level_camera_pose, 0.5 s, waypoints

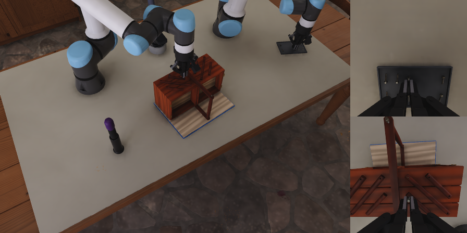R 40 907 829, 3 100 4, -83 4 -55, 4. L 673 1090 1197, -1 100 1, -100 0 -9, 3. Camera 1119, 0 83 55, 100 0 0
R510727457503600504417504445004 L668772549499600501400500491003

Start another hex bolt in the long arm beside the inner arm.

R510728457499600504484504401000 L668772549500600501400500491004
